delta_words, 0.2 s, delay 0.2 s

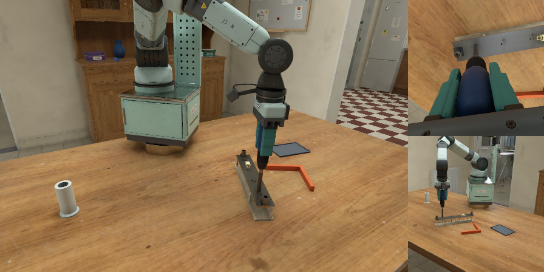R 156 279 578, 0 100 0, -7 0 100, 36. Camera 472, 1 40 92, 100 -2 0

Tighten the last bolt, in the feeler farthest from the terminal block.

R left 3 down 1 tipaway 0 close 35
